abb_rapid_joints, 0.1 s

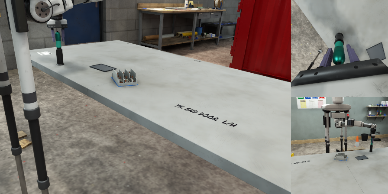R joints -7 103 -99 100 -79 78 29, 532 428 919, 0 0 -100, 97 -26 0, 44. Torso joints 653. Base. Camera -193 -1081 1210, 65 65 -38, 72 -69 4
MoveAbsJ [-6.5,102.5,-99.4,99.9,-79.0,78.5,29.1], vmax, fine, tool0;
g_MoveTo 44.3;
Set_torso [652.8];
Set_base [0.0,0.0,0.0];

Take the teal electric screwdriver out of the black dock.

MoveAbsJ [-6.7,101.8,-100.2,100.0,-79.8,77.8,29.3], vmax, fine, tool0;
Set_base [-0.1,-0.1,0.0];
